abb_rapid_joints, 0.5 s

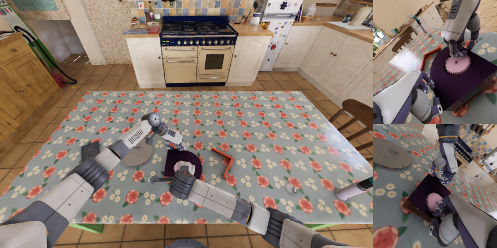R joints 20 13 -66 107 -11 -92 69, 408 19 822, -1 -1 -100, 100 -7 -1, 0, tips 18 37 106, 18 57 108, 7 44 66, -10 42 59, -22 41 54. L joints 44 16 -48 61 78 -75 -75, 563 59 825, -2 -2 -100, 14 99 -2, 8, tips 18 -31 107, 18 -63 108, 6 -45 62, -10 -44 56, -22 -42 51. Torso joints 777. Base. Camera 129 0 1489, 69 0 -73, 0 -100 0
T_ROB_R: MoveAbsJ [20.1,12.7,-66.5,107.3,-10.9,-91.8,69.4], vmax, fine, tool0;
T_ROB_R: g_MoveTo 0.0;
T_ROB_R: Set_thumb [17.5,37.0,106.0];
T_ROB_R: Set_index [18.5,56.5,108.1];
T_ROB_R: Set_middle [6.6,44.2,66.4];
T_ROB_R: Set_ring [-9.9,41.8,59.4];
T_ROB_R: Set_little [-21.7,40.6,53.9];
T_ROB_L: MoveAbsJ [44.4,16.4,-48.1,60.5,78.1,-74.9,-74.7], vmax, fine, tool0;
T_ROB_L: g_MoveTo 7.8;
T_ROB_L: Set_thumb [17.6,-31.1,106.7];
T_ROB_L: Set_index [18.4,-63.0,107.6];
T_ROB_L: Set_middle [6.4,-44.9,62.5];
T_ROB_L: Set_ring [-9.9,-43.5,55.7];
T_ROB_L: Set_little [-21.6,-42.1,51.2];
Set_torso [777.4];
Set_base [0.0,0.0,0.0];

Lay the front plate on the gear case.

T_ROB_R: MoveAbsJ [20.2,12.6,-66.4,107.5,-10.7,-92.3,69.1], vmax, fine, tool0;
T_ROB_R: g_MoveTo 10.2;
T_ROB_R: Set_thumb [17.5,29.2,106.9];
T_ROB_R: Set_index [17.6,66.3,107.6];
T_ROB_R: Set_middle [6.6,43.7,69.9];
T_ROB_R: Set_ring [-9.9,40.8,62.4];
T_ROB_R: Set_little [-21.6,39.6,56.9];
T_ROB_L: MoveAbsJ [44.3,16.6,-48.1,61.1,78.0,-75.0,-74.3], vmax, fine, tool0;
T_ROB_L: g_MoveTo 21.4;
T_ROB_L: Set_thumb [16.7,-20.7,107.6];
T_ROB_L: Set_index [16.7,-72.3,107.5];
T_ROB_L: Set_middle [6.4,-43.4,68.0];
T_ROB_L: Set_ring [-9.9,-42.0,59.7];
T_ROB_L: Set_little [-21.6,-40.6,55.2];
Set_base [0.0,-0.2,0.0];
